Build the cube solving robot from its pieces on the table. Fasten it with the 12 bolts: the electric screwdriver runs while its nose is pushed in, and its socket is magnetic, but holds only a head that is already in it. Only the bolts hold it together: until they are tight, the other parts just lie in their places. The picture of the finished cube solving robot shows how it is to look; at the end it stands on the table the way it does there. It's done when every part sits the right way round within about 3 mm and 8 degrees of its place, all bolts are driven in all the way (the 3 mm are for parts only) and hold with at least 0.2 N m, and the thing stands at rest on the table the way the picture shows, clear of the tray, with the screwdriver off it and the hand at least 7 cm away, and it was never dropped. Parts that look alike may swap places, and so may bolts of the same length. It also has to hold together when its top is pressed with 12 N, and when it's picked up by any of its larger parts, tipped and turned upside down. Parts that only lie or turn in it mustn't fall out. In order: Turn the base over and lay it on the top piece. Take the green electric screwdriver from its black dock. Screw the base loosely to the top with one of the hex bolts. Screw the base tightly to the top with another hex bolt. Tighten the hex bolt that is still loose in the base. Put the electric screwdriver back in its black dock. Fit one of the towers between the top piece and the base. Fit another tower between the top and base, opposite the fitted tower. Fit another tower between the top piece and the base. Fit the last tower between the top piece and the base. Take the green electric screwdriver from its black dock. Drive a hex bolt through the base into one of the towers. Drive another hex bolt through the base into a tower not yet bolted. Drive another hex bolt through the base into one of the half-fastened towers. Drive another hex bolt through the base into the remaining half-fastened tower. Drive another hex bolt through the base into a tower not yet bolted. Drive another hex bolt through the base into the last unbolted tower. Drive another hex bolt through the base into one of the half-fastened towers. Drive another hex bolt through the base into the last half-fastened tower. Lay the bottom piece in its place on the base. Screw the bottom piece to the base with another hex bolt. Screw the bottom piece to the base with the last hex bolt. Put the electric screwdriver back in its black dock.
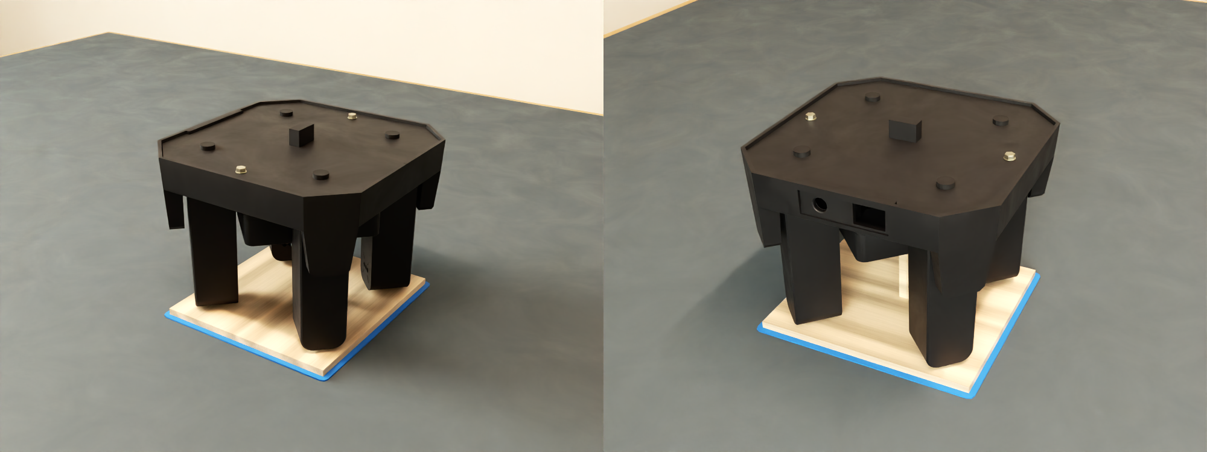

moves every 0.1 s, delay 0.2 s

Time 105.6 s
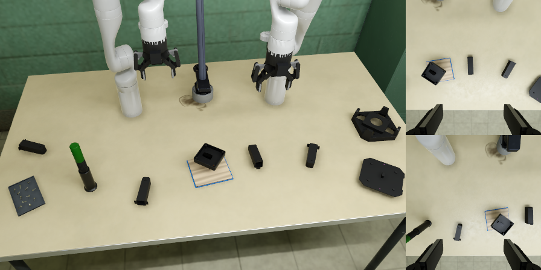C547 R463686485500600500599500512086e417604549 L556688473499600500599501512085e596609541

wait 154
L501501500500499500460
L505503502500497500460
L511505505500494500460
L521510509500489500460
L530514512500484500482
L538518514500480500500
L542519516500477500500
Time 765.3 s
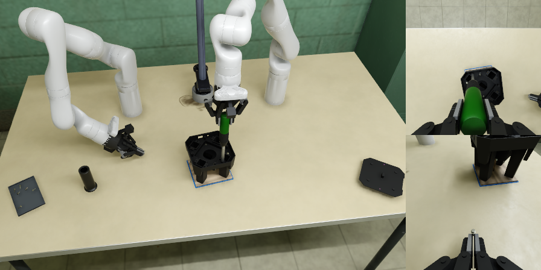C547 R439769476571570508511501401002e385635482 L517701451500600499401500488031e543622525

L500506500
hold
L500505500
L500505500
hold
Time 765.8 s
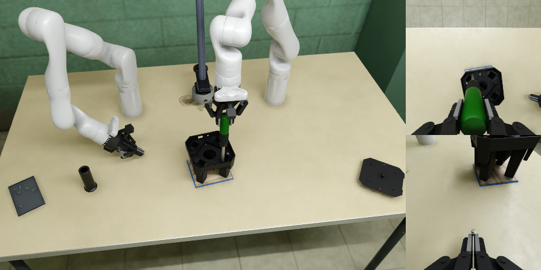C547 R439769476571570508511501401002e385635482 L517702451500600500401500488031e543622525

hold
hold
hold
L500505500
hold
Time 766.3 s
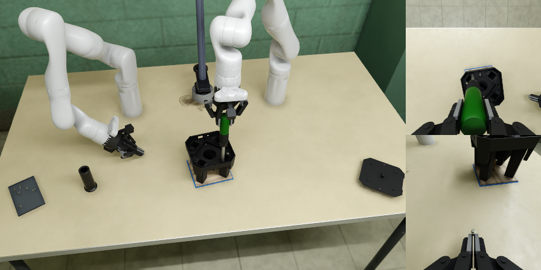C547 R439769476571570508511501401002e385635482 L517702451500600500401500488031e543622525

hold
hold
hold
hold
hold
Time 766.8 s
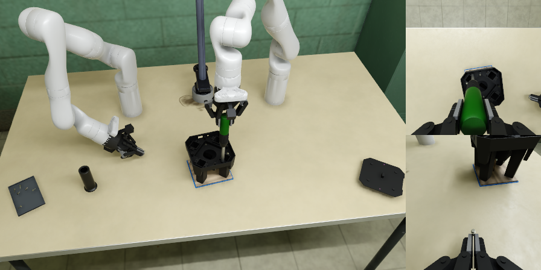C547 R439769476571570508511501401002e385635482 L517702451500600500401500488031e543622525

hold
L500505500
hold
hold
hold
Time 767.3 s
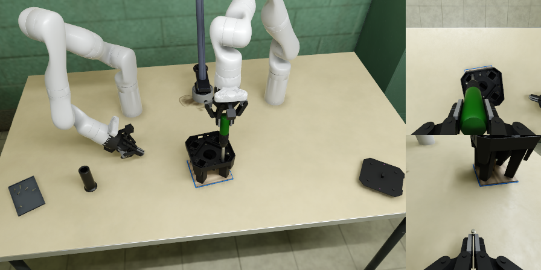C547 R439769476571570508511501401002e385635482 L517703451500600500401500488031e543622525

hold
hold
L500504500
L500502500
L500500500
L500499500
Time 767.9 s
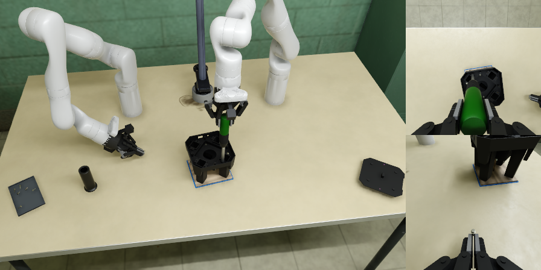C547 R439769476571570508511501401002e385635482 L517703451500600500401500488031e543622525

hold
L501500500
hold
hold
hold
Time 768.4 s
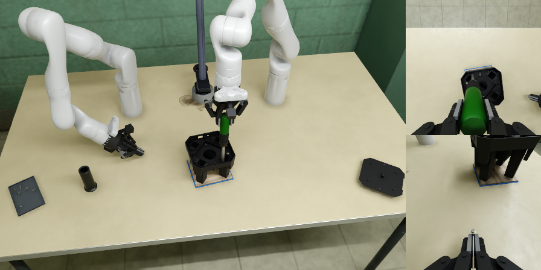C547 R439769476571570508511501401002e385635482 L518702451499600500401499488031e543622525

hold
hold
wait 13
L500500500500498500500
L500499500500495500500
hold
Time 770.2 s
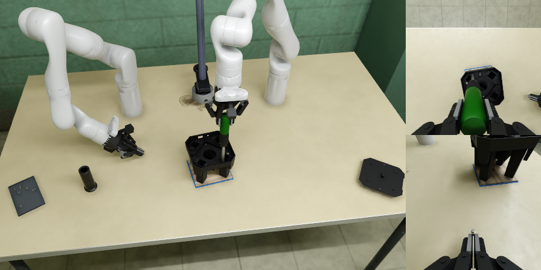C547 R439769476571570508511501401002e385635482 L518702451499600500401499488031e543622525

hold
L500498500
L499497500500499500500
L499496500
L499495500
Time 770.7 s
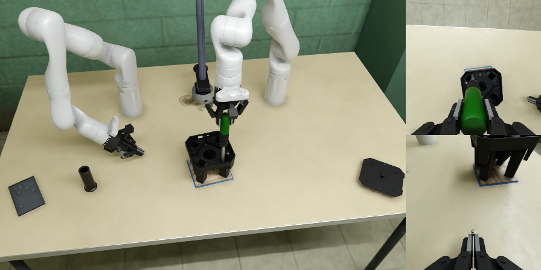C547 R439769476571570508511501401002e385635482 L518702451499600500401499484031e543622525

L500495500
L500496499
hold
hold
hold
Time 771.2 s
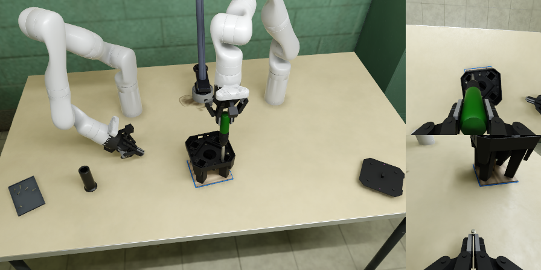C547 R439769476571570508511501401002e385635482 L517700450499600500401499483031e543622525

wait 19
L500498500
L500496500
L500492501500501500500
L500487501
L496480503500502501500
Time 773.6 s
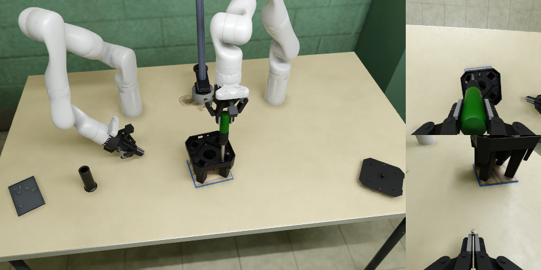C547 R439769476571570508511501401002e385635482 L517700451499600500401499483031e543622525

L492475506499503503500
L483476512499503506500
L474481518499502508500
L465492524499501510500
L460501528498500512500
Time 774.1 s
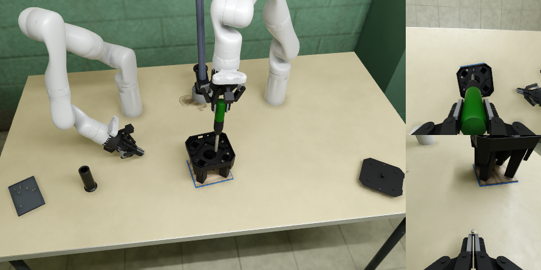C547 R439769476571570508511501401002e385635482 L512689454493600499401493487031e546620527

L459511530498500513500
L457519530499501514500e508489526
L461525527499500513500
L466527524499500513500
L470530522499500513500
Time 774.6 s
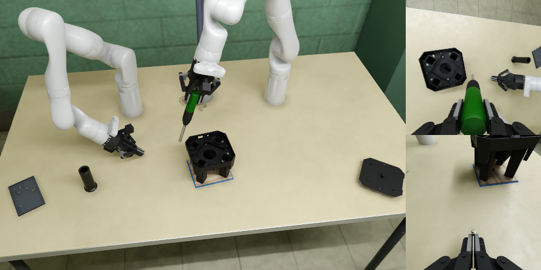C547 R439769476571570508511501401002e385635482 L490694469471596496405471489031e550613540

L472533520499500512500
L476531515499500510500
L482525510499500507500
L489517505499499504500
L494511502500500502500
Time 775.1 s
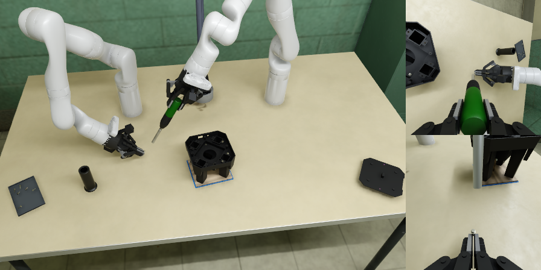C547 R439769476571570508511501401002e385635482 L475711478452588494413452490031e552611545

L497505500
L499502499500500501500
hold
hold
hold
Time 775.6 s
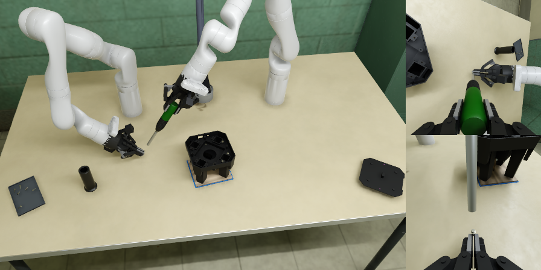C547 R439769476571570508511501401002e385635482 L472715479450586494414450490031e551612543

hold
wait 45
L500500500
L500503499
L498506499
L497509498
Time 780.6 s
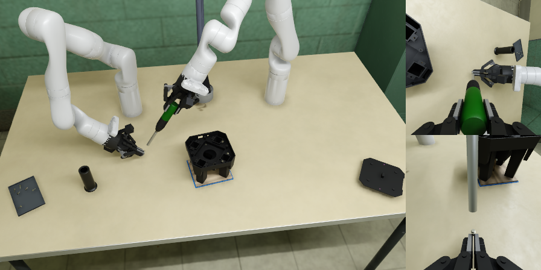C547 R439769476571570508511501401002e385635482 L472715479450586493414449490031e551612544

L496508499
L496508499
L495506500
L496505501
L497503501
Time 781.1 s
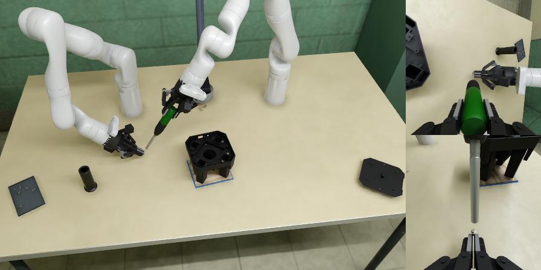C547 R439769476571570508511501401002e385635482 L470720478450586493414450490031e549613541

L498503500
R500499500 L498503500
L499502500
hold
R500500500500499500500 L500500500
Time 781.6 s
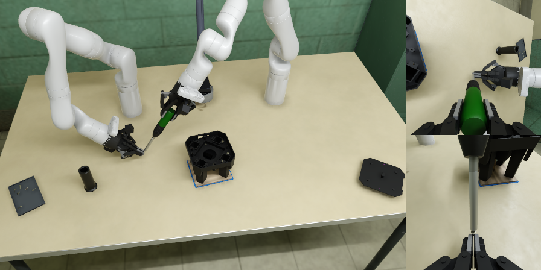C547 R439769476571570508511501401002e385635482 L469722479450586493414449490031e547614540

L500501501
L499501501
hold
hold
L499501500
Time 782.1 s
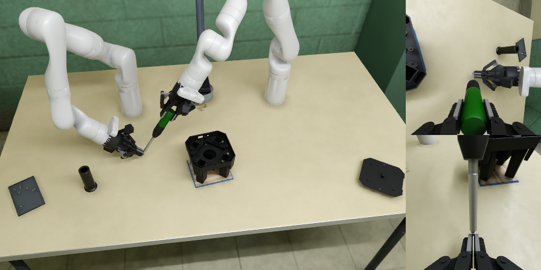C547 R439769476571570509512501401002e385635482 L469723479450586493414449490031e547614540

hold
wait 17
R500499499499500502500 L499501500
R500497499499500506500
R500496499499500509500
R500497500499500510500
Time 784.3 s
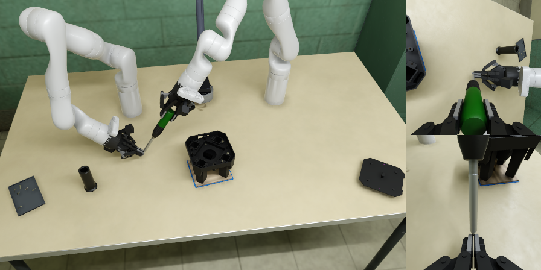C547 R439769476570571509512500401002e386634482 L468723479450586493415449490031e547614540

R500497500499500511500 L499501500
R499496500499500513500 L498501500500501500500
R499497500499500509500 L498501500498504500500
R500498500500500504500 L499502500495509500500
L500502500491516499500
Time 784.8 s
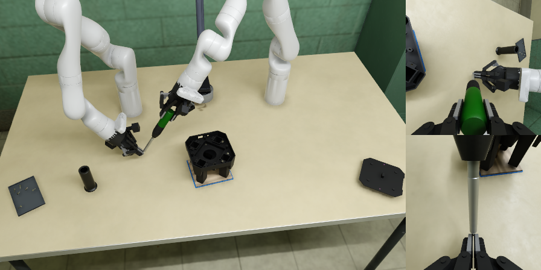C547 R438768475554584507512500401002e400625489 L468723478450586493414449490031e547615540

L499501500488521498500
L499501500487524498500
L499502500486525499500
L500502500486525499500e501501496
L499501500486524498500
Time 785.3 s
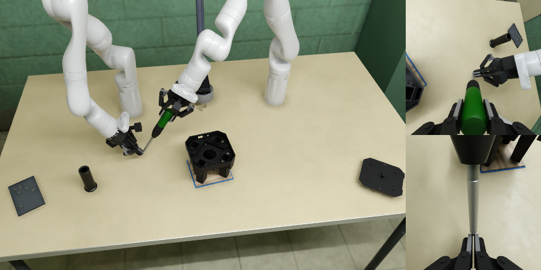C547 R438768476551586507512501401002e403623490 L468723478450586494415453525031e548614538

L500500500486524498500
L500501500486524499500
L501501499488522499500
L500500499490518499500
L499500500494511499500
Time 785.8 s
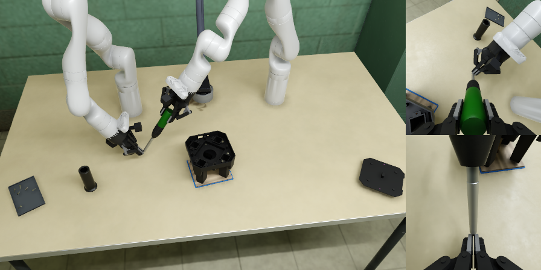C547 R438768475551586507512501401002e403623490 L468723478449586494436468570031e550614536

hold
hold
L500500500500500500500
hold
hold
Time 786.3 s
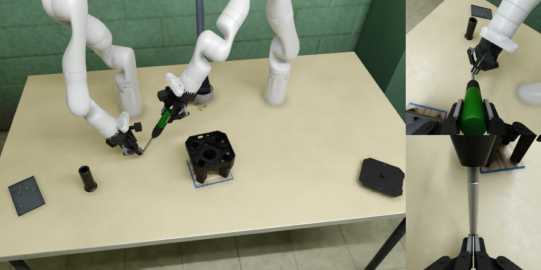C547 R438768476551586507512501401002e403623490 L468723478449586494450476583031e551614535

hold
hold
hold
hold
hold
hold
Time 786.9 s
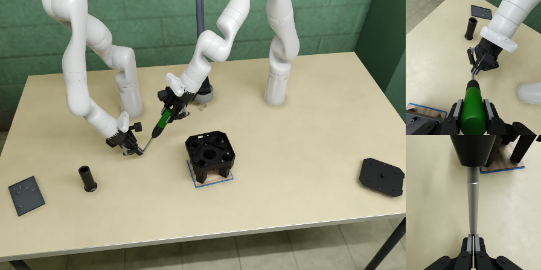C547 R438768475551586507512501401002e403623490 L468723478449586494450476583031e552614535

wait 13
R500499500500500499514
R500500500500500500504
hold
hold
L500497499
hold
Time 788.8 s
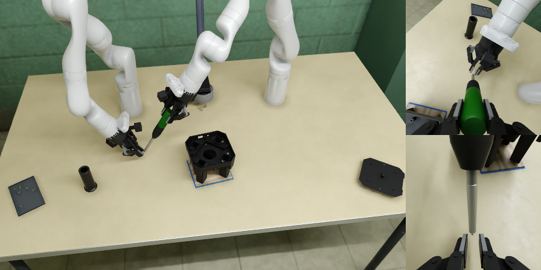C547 R438768475551586507512501401010e403623490 L468724478450586495449476583031e551615535

hold
L500498500
hold
hold
hold
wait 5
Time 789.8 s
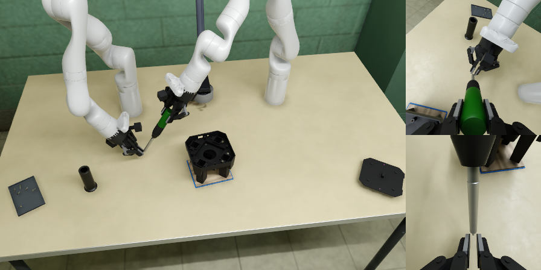C547 R438768475551586507512501401010e403623490 L468723478450586494449476583031e551615535

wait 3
L501498500
L501497500
R500500500500500497500 L502495500
R501501500500500492500 L503493500
R501502500501500488500 L504492500
R501502500501500486500 L504493500
